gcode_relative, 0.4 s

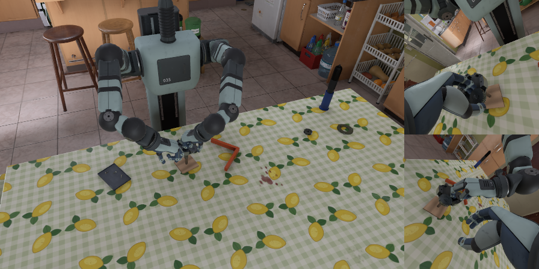R 549 -141 155, -1 0 -100, 3 100 0, 30, tips 12 18 105, 20 61 106, 5 61 105, -8 34 56. L 483 -35 113, -5 8 -100, 73 69 2, 31, tips 13 -17 104, 19 -60 105, 5 -60 104, -8 -36 47. Base. Camera 1208 -268 882, -69 26 -68, 34 94 1

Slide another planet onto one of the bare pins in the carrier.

T1 G91 G1 X0.0 Y0.0 Z0.0 A0.0 B0.0 C0.0 S30.0
T2 G91 G1 X0.3 Y-0.3 Z-0.4 A0.0 B0.0 C0.0 S16.0
T2 M100 (thumb) 0.0 1.4 1.1
